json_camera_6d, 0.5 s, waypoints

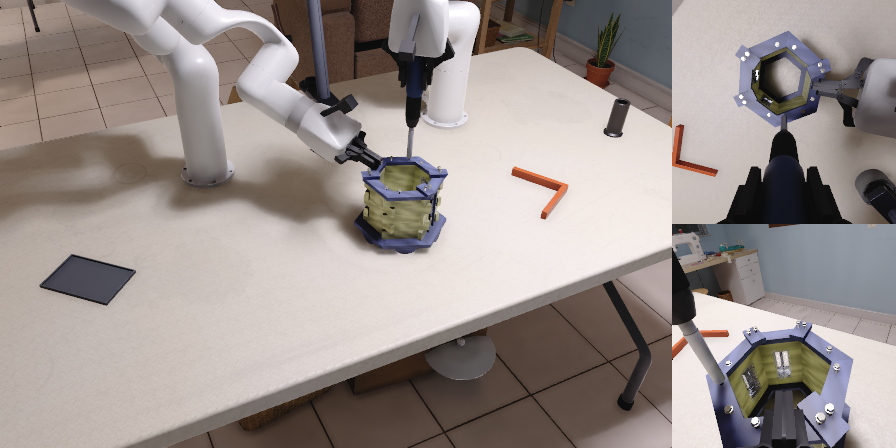R 66 -131 1234, 83 54 -11, -49 62 -61, 0. L 149 -280 1153, 0 78 62, -95 -19 25, 34. Camera 1572, 0 -79 -62
{"right": {"position": [0.066, -0.131, 1.234], "rotation": [0.262, -0.567, -0.781, -0.487, 0.621, -0.614], "gripper": 0.000}, "left": {"position": [0.149, -0.280, 1.153], "rotation": [-0.318, 0.589, -0.743, -0.948, -0.195, 0.251], "gripper": 0.034}}

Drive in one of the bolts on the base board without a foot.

{"right": {"position": [0.064, -0.126, 1.240], "rotation": [0.277, -0.553, -0.786, -0.489, 0.623, -0.610], "gripper": 0.000}, "left": {"position": [0.150, -0.274, 1.157], "rotation": [-0.318, 0.589, -0.743, -0.948, -0.196, 0.250], "gripper": 0.000}}
